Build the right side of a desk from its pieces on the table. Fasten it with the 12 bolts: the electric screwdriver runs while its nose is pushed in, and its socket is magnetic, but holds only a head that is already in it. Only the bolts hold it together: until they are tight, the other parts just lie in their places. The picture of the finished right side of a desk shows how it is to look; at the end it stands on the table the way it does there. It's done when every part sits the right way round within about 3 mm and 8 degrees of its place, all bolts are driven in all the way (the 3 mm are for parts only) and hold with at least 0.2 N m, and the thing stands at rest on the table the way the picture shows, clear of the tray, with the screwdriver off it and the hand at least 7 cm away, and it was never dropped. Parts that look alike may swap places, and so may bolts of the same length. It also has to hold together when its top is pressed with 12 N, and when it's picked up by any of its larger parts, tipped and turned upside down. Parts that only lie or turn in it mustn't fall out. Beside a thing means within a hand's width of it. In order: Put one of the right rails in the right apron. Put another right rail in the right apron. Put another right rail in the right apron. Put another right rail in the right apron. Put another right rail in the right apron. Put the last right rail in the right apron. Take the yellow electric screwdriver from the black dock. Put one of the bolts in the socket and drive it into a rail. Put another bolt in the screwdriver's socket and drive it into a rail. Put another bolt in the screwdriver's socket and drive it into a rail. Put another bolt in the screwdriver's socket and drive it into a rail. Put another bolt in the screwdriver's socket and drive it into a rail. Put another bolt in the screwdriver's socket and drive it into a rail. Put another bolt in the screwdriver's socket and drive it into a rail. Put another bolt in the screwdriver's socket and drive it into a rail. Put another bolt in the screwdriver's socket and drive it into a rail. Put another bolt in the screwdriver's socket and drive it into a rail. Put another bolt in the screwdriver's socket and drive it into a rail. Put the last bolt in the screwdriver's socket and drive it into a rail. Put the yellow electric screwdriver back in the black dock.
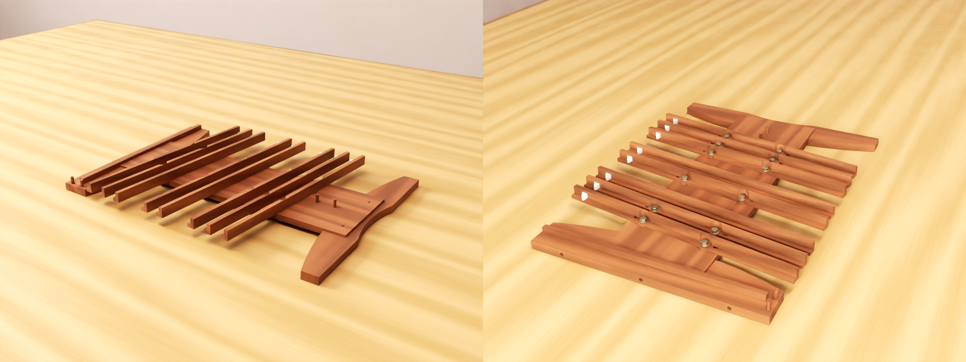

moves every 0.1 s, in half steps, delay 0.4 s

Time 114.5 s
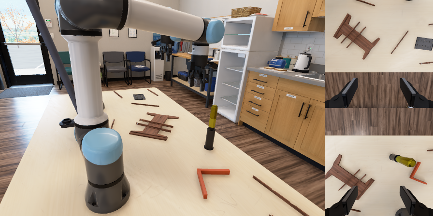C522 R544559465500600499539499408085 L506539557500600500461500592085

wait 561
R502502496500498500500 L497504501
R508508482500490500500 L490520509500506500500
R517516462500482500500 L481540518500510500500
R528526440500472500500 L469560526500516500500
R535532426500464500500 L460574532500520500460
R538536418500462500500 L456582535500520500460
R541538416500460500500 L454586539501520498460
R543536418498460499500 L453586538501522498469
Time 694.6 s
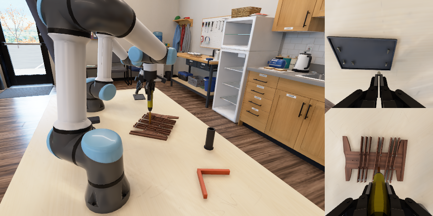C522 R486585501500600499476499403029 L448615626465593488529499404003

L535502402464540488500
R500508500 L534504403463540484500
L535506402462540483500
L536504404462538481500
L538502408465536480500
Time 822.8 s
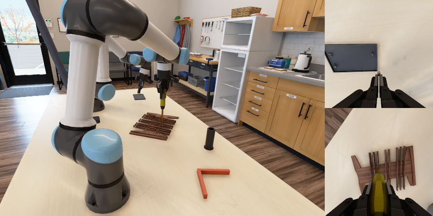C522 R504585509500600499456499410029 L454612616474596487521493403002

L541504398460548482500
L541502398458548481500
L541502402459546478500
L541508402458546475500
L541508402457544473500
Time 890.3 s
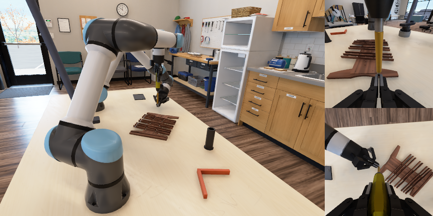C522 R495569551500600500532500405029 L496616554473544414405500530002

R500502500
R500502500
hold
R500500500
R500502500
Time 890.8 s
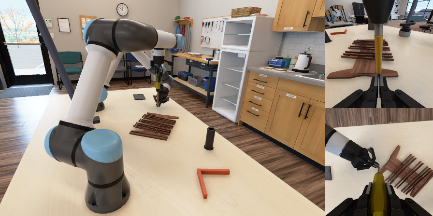C522 R495570551500600500532500405029 L496616554473544414405500530002

hold
L500498500
hold
hold
hold
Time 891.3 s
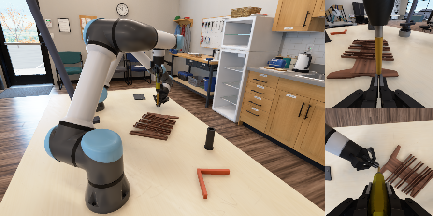C522 R495571551500600500532500405029 L496616554474545414405500530002

hold
hold
R500500500
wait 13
L500500500500500500514
L500500500500500500508
hold
hold
R500496500 L501498503
R498492490 L504488517
R495488476 L505478533501498503500
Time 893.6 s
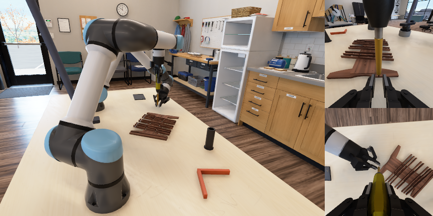C522 R495571551500600500532500405029 L496616554474545415405500530013

R492492453 L503476547509494510500
R490500432 L492482558519490521500
R489500416 L475490568535480539500
R488500412 L460500576548468554495
R490502415 L453502582559458559500
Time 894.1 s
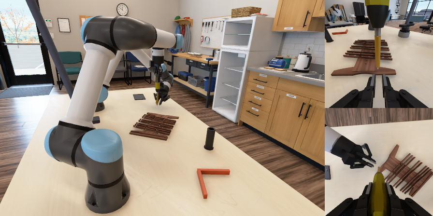C522 R495570548501600500532500405029 L497613559474545415404498528014

R491506426 L450502585564452559500
R495514447 L448500589567446556500
R497522468 L449502591569442552500
R498522486 L447502590567438547500
R498516495 L445502591567432541500
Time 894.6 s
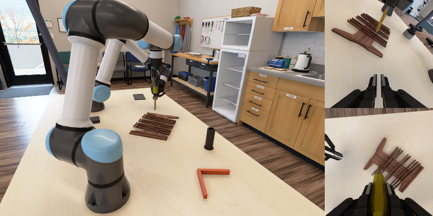C522 R492571525500600500532500405029 L488611579472565429412453491008

R499508497 L447502590568430534500
R500502500 L451500588567430527500
L456498581561432520500
L460500572555438513500
L465510555545450507500
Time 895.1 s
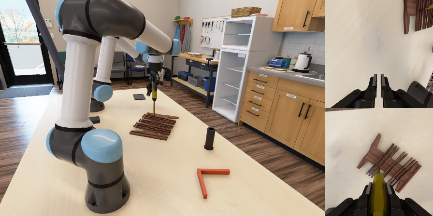C522 R491577519500600500532500405029 L474612604472587459465451420008

L471520537533462504500
L476534520521480503500
L482542507
L489538500
L494528499
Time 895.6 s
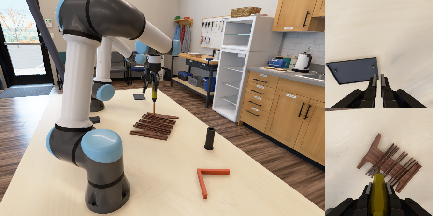C522 R491577519500600500532500405029 L463613623474596488522494403008

L496514498500500500500
hold
hold
hold
hold
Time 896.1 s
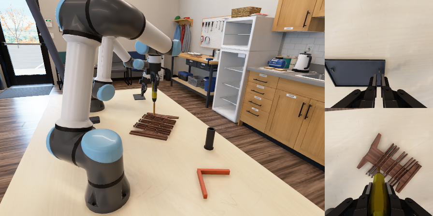C522 R491577519500600500532500405029 L459621625474596492528500404008

hold
hold
hold
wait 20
R500502500
R500508500
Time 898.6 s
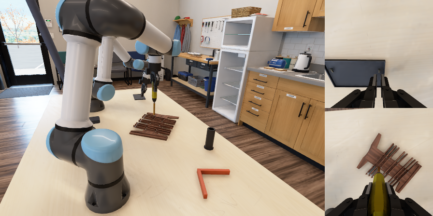C522 R491577519500600500532500405029 L459621624474596492528500404008

R500510500
R499510502
R501510503
R500512500
R500512500
R499512502
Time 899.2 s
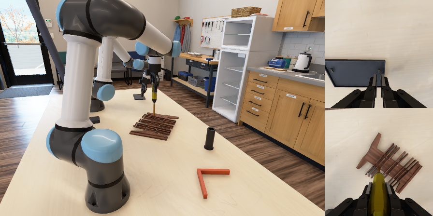C522 R491578519500600500532500405029 L459621624474596492528500404008

R499510502
R500510500
R502510501
R501510503
R499512502
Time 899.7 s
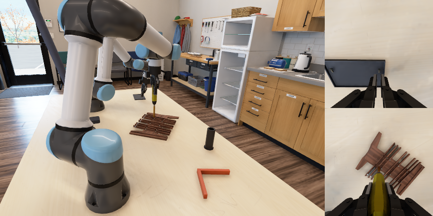C522 R491582519500600500532500405029 L459621624474596492528500404008

R500508500
hold
hold
hold
hold
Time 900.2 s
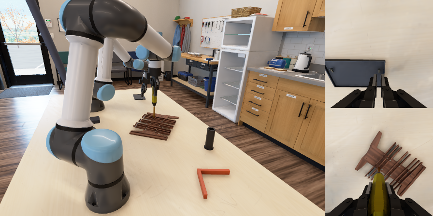C522 R491584520500600499532499405029 L459621624474596492528500404008

hold
hold
R500508500
hold
R500508500
